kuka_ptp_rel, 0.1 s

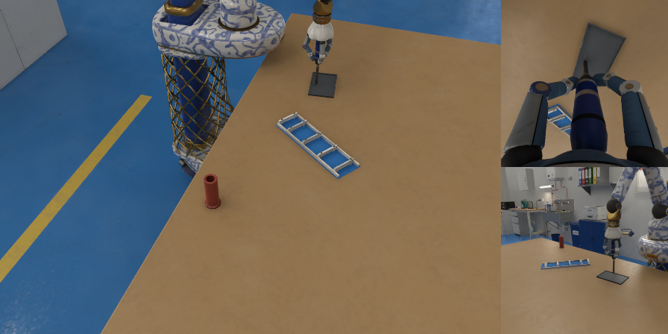R joints 23 21 6 128 -3 31 -9, 401 -100 124, 1 1 -100, 100 -8 0, 20, tips 0 -17 146, 21 10 146, -10 9 145. Torso joints 533. Base. Camera 667 -1580 1056, -24 67 -71, 94 33 -1

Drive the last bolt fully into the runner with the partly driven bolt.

GRIP(18.5)
